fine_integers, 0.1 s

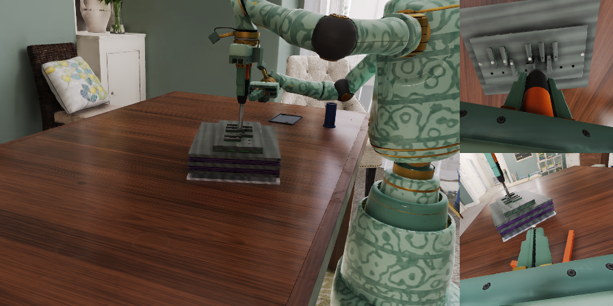R 556 35 113, 9 98 -16, 99 -10 -6, 2. L 476 377 198, 0 1 -100, 0 -100 -1, 30. Base. Camera 107 1447 391, 33 -89 -31, -93 -36 4
55612,3530,11336,-14266,-12235,-11522,155,47634,37678,19763,-31336,-18,-21,3012,0,0,0

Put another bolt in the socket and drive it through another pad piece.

55895,4220,11429,-13700,-12293,-12030,0,47668,37669,19348,-31326,-7,-58,0,0,26,2
